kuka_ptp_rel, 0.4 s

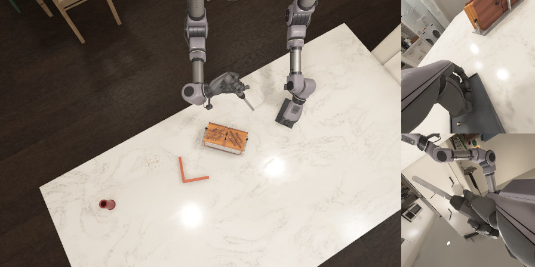R joints -6 0 90 -68 94 -22, 371 -42 418, 55 69 47, -79 62 2, 0, tips 64 97 78, 20 33 76, 5 29 63, -10 28 60, -27 40 71. L joints -16 1 86 24 -37 -39, 335 230 0, 1 0 -100, -91 41 -1, 1, tips 16 -35 108, 22 -58 109, 5 -44 74, -11 -41 66, -27 -38 59. Torso joints 630. Base. Camera 820 -215 1358, -29 0 -96, 2 100 0

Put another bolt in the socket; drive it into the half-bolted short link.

L: PTP_REL {A1 0.05, A2 -0.06, A3 -0.24, A4 0.03, A5 0.17, A6 -0.12}
L: GRIP(0.3)
L: SET_thumb({thumb_x 0.7, thumb_y -4.3, thumb_z -1.2})
L: SET_index({index_x 0.2, index_y 5.1, index_z -1.6})
L: SET_middle({middle_x 0.0, middle_y 0.0, middle_z -2.1})
L: SET_ring({ring_x 0.1, ring_y 0.0, ring_z -1.1})
L: SET_little({little_x 0.0, little_y 0.0, little_z -1.1})
